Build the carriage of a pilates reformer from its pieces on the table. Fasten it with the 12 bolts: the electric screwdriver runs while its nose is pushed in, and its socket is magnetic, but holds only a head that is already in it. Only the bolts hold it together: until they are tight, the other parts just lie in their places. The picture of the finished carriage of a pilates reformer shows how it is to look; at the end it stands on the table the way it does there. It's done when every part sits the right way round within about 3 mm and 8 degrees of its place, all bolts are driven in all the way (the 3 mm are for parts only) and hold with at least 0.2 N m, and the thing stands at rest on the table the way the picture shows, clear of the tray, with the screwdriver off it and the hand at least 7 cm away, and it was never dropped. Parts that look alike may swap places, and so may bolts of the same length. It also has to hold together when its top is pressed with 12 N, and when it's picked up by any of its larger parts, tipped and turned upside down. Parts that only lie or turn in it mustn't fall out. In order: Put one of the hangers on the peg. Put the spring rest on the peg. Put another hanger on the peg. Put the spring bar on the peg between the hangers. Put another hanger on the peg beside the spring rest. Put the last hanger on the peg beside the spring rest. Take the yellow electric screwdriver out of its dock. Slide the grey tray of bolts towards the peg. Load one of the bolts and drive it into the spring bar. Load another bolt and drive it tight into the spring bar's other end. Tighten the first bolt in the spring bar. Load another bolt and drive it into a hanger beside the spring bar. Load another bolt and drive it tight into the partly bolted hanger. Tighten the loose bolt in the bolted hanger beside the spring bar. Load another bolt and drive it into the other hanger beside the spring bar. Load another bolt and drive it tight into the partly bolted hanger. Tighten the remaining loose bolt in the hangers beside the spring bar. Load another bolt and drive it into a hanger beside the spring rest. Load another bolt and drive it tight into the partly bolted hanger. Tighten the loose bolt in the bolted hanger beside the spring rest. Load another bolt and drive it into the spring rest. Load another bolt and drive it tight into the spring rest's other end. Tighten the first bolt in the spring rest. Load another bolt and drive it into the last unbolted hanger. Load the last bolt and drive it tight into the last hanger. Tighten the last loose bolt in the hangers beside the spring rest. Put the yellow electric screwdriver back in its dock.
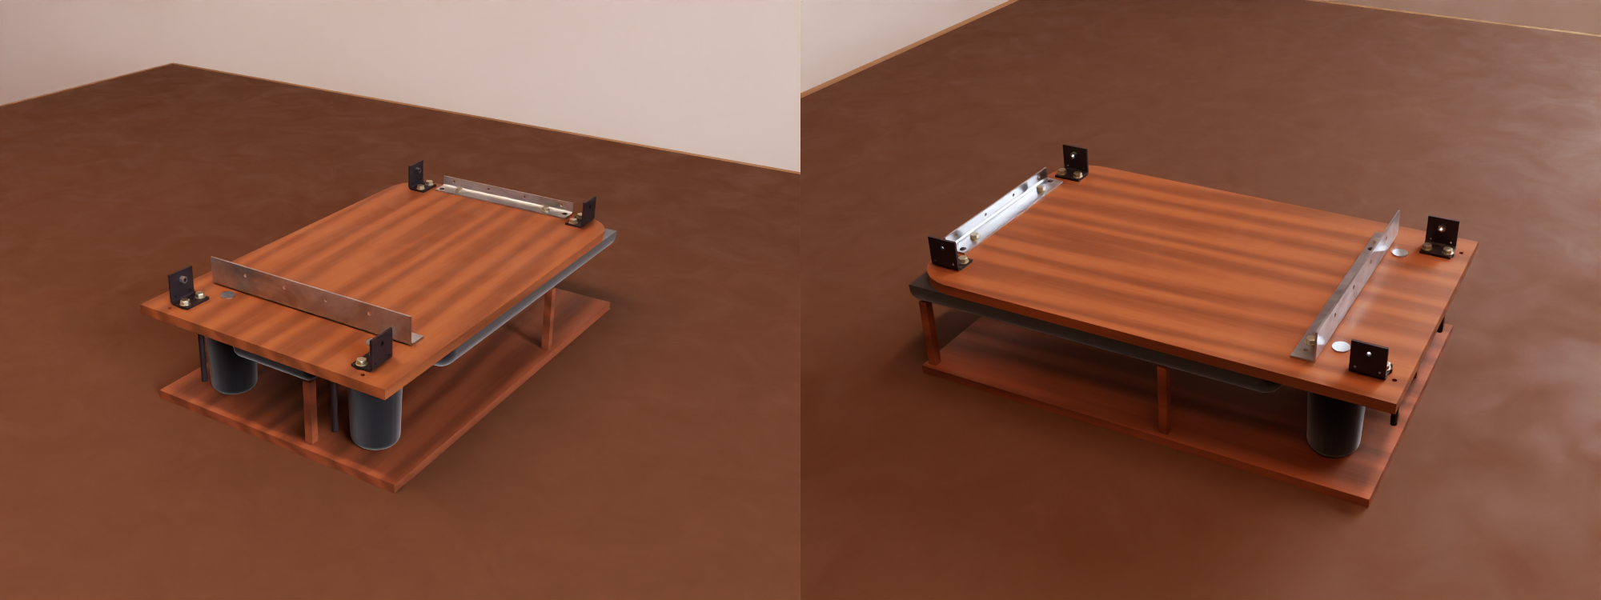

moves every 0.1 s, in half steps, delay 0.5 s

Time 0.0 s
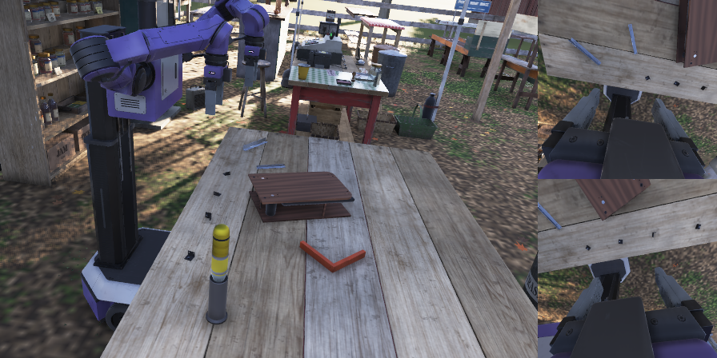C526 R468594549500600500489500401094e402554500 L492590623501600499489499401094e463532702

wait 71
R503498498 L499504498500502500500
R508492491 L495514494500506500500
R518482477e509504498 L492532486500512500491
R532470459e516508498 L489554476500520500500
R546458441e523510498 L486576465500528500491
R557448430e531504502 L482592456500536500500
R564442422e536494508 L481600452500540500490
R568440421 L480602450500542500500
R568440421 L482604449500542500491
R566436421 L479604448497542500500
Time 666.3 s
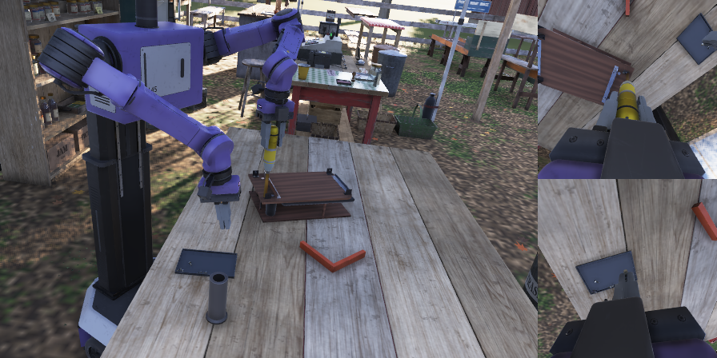C526 R487645472520598498597480490001e411543447 L512609524500600497411498453034e520535606

R483490618520534477500
R488492617522534476500
R492496616525532476500e559546518
R498502617526532478500
R506508615528530481500
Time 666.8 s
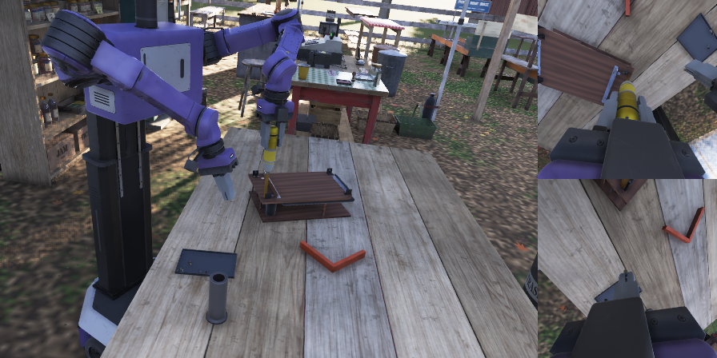C526 R487636493539592498585463463001e413537450 L511610524500600497411499453034e520535606

R516512611530530483500
R531512604531530482500
R545512596532530483500e560578547
R560512587534528485500
R574514575533526488500
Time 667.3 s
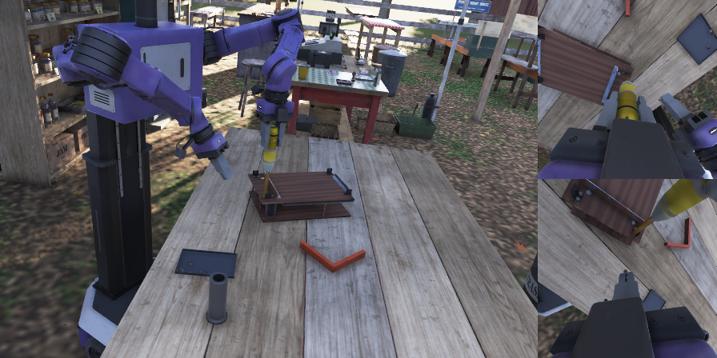C526 R484634519554584500566458438001e425544454 L511610524500600497412499453034e520535606

R587512562530522490500 L501506502
R599512548530520493500
R609512536528518494500
R618512527528518497500
R622510523526516495500
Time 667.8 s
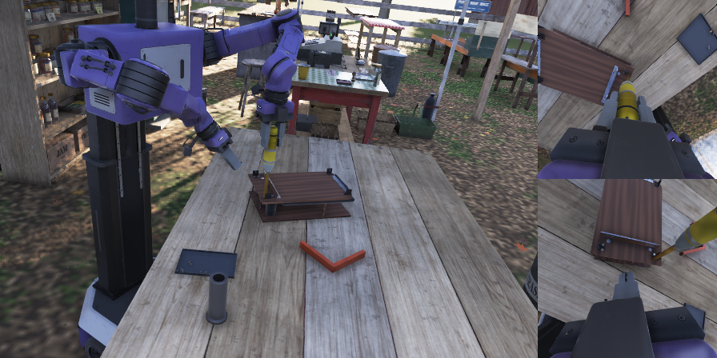C526 R491637542565576505544468416001e440559465 L511610524500600497412499453034e520536606

R621510522525516496500
R609516518523514498500e515538544
R581528512518510497500
R551538504512506499500
R523546498
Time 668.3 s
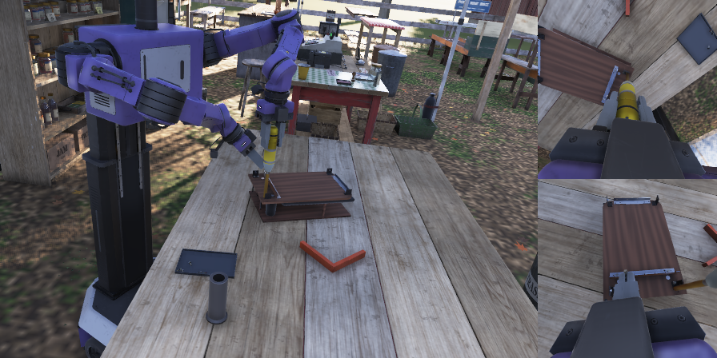C526 R513639553570570511528486405001e447569474 L511610524500600497412499453034e520536606

R511542494
R502534496
R502522499
hold
hold
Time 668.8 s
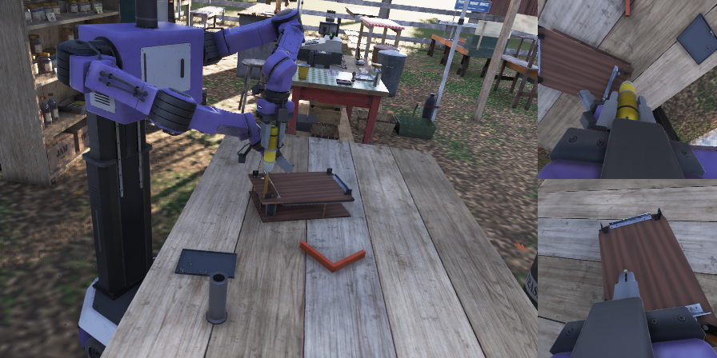C526 R534644558573567514519501402001e451577484 L512610524500600497412498453034e520536606

hold
R500504497500500500500
hold
hold
hold
